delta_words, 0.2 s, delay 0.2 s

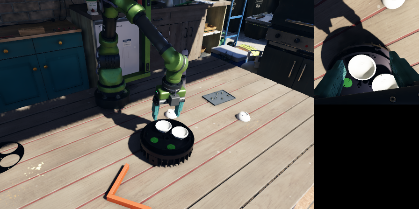R 51 481 668, -8 99 13, 94 3 34, 80. Camera 590, 2 55 83, 100 -4 0

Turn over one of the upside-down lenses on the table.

R right 13 up 3 away 42 tipaway 14 ccw 7 tipleft 8
